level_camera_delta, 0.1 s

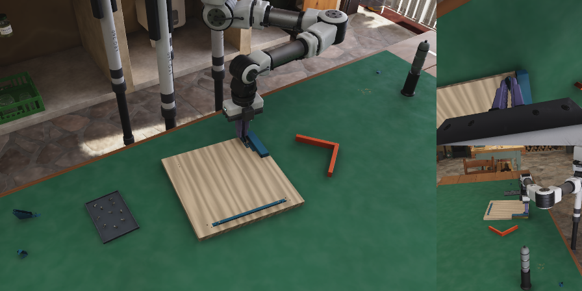R 73 853 1005, 1 100 0, 92 -1 40, 8. Base. Camera 896, 0 67 74, 100 0 0

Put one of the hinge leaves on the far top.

R500500500500500500507 B500500500
